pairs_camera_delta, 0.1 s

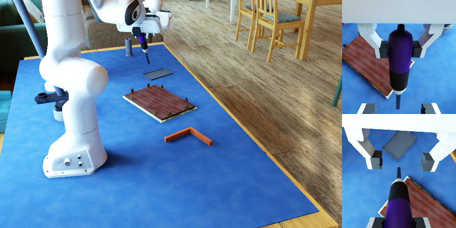R -137 -364 1623, 12 55 83, 97 9 -21, 31. L -116 -394 1689, -19 96 -22, -97 -15 21, 50. Camera 758, -2 -87 -49

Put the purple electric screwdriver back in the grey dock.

R: position x=+0 y=-1 z=-1 rotation rx=+0.1 ry=+0.0 rz=+0.0 grip=-31 | L: position x=-3 y=+9 z=-4 rotation rx=-0.5 ry=+1.4 rz=-0.4
